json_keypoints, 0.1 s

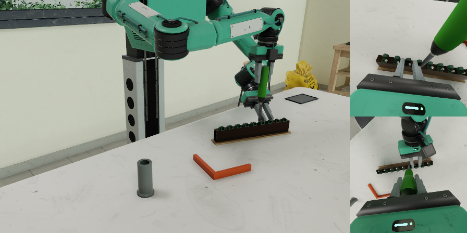R 543 54 220, -1 0 -100, 36 93 0, 34. L 559 86 66, 77 -30 -57, -36 -93 0, 23. Base. Camera 1161 -896 500, -70 61 -36, 65 76 0
{"right": {"points": [544.0, 53.7, 339.9, 532.9, 28.8, 219.9, 552.4, 79.1, 219.8]}, "left": {"points": [467.3, 121.5, 134.4, 551.3, 65.8, 65.9, 566.8, 105.4, 65.9]}, "base": [0.0, 0.0, 0.000]}

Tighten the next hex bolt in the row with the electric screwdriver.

{"right": {"points": [543.9, 52.9, 335.1, 535.3, 32.3, 215.1, 551.4, 73.8, 215.1]}, "left": {"points": [468.2, 121.5, 132.4, 551.8, 66.2, 63.1, 567.3, 105.8, 63.1]}, "base": [0.1, 0.1, 0.000]}
